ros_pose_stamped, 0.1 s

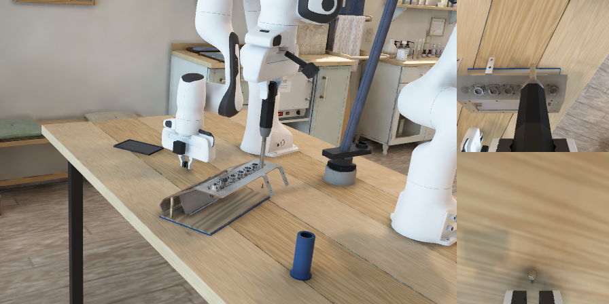R 427 -255 23, 1 0 -100, -31 95 0, 9. L 477 183 356, 0 -1 -100, 91 42 0, 28. Camera 1229 1119 595, -54 -78 -31, -83 55 8
right_pose: {position: {x: 0.4275, y: -0.2553, z: 0.0234}, orientation: {x: -0.156, y: 0.988, z: 0.002, w: 0.003}}
right_gripper: {position: 0.0090}
left_pose: {position: {x: 0.4768, y: 0.1825, z: 0.3561}, orientation: {x: 0.541, y: 0.841, z: -0.005, w: 0.005}}
left_gripper: {position: 0.0279}

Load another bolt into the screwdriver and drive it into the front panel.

right_pose: {position: {x: 0.4274, y: -0.2553, z: 0.0214}, orientation: {x: -0.156, y: 0.988, z: 0.002, w: 0.003}}
right_gripper: {position: 0.0095}
left_pose: {position: {x: 0.4768, y: 0.1825, z: 0.3569}, orientation: {x: 0.541, y: 0.841, z: -0.005, w: 0.005}}
left_gripper: {position: 0.0000}
